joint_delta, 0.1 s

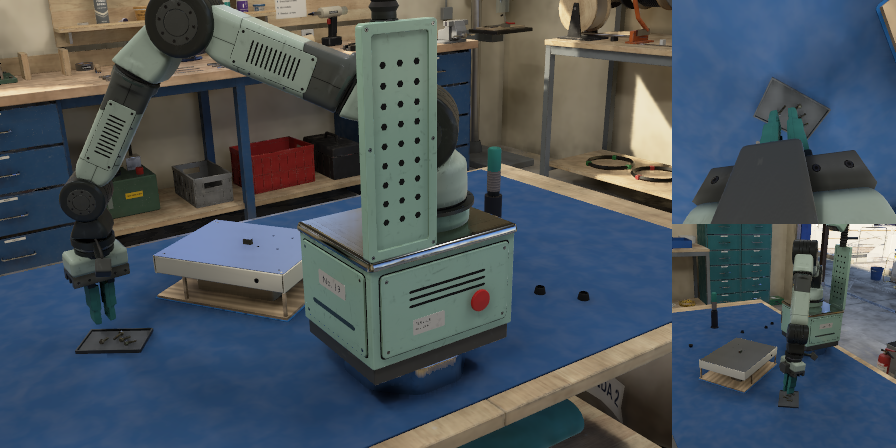R joints -50 59 2 91 -14 27 57, 351 389 56, 11 1 -99, 11 -99 0, 14. Camera -847 588 608, 82 -46 -34, -50 -86 -5

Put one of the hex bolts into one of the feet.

R481505474491536509569500
